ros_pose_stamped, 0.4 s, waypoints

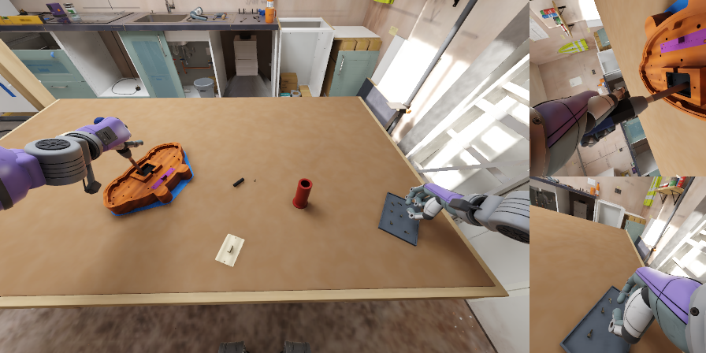R 443 -409 797, 10 27 -96, 94 -34 0, 4, tips 18 33 106, 18 61 107, 7 44 74, -10 40 66. L 609 451 935, 60 72 -34, -77 64 1, 0, tips 65 -96 79, 22 -41 83, 5 -37 76, -11 -30 62. Base. Head 0 50. Camera 179 0 1254, 64 0 -77, 0 -100 0
right_pose: {position: {x: 0.4431, y: -0.4090, z: 0.7965}, orientation: {x: -0.809, y: -0.569, z: -0.120, w: 0.085}}
right_gripper: {position: 0.0037}
right_thumb: {thumb_x: 0.0176, thumb_y: 0.0335, thumb_z: 0.1063}
right_index: {index_x: 0.0180, index_y: 0.0606, index_z: 0.1075}
right_middle: {middle_x: 0.0066, middle_y: 0.0436, middle_z: 0.0742}
right_ring: {ring_x: -0.0099, ring_y: 0.0401, ring_z: 0.0657}
left_pose: {position: {x: 0.6089, y: 0.4514, z: 0.9351}, orientation: {x: -0.343, y: 0.742, z: 0.248, w: 0.519}}
left_gripper: {position: 0.0000}
left_thumb: {thumb_x: 0.0646, thumb_y: -0.0961, thumb_z: 0.0787}
left_index: {index_x: 0.0217, index_y: -0.0408, index_z: 0.0833}
left_middle: {middle_x: 0.0048, middle_y: -0.0367, middle_z: 0.0759}
left_ring: {ring_x: -0.0110, ring_y: -0.0302, ring_z: 0.0621}
base: {forward: 0.0000, left: 0.0000, turn_left: 0.000}
head: {pan: 0.000, tilt: 0.871}

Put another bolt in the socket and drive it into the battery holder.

right_pose: {position: {x: 0.4522, y: -0.4250, z: 0.8069}, orientation: {x: -0.923, y: -0.355, z: -0.138, w: 0.053}}
right_gripper: {position: 0.0033}
right_thumb: {thumb_x: 0.0176, thumb_y: 0.0339, thumb_z: 0.1065}
right_index: {index_x: 0.0179, index_y: 0.0607, index_z: 0.1075}
right_middle: {middle_x: 0.0066, middle_y: 0.0437, middle_z: 0.0734}
right_ring: {ring_x: -0.0099, ring_y: 0.0402, ring_z: 0.0655}
left_pose: {position: {x: 0.6088, y: 0.4512, z: 0.9355}, orientation: {x: -0.344, y: 0.744, z: 0.247, w: 0.518}}
left_gripper: {position: 0.0001}
left_thumb: {thumb_x: 0.0642, thumb_y: -0.0961, thumb_z: 0.0801}
left_index: {index_x: 0.0220, index_y: -0.0402, index_z: 0.0785}
left_middle: {middle_x: 0.0048, middle_y: -0.0382, middle_z: 0.0715}
left_ring: {ring_x: -0.0112, ring_y: -0.0333, ring_z: 0.0574}
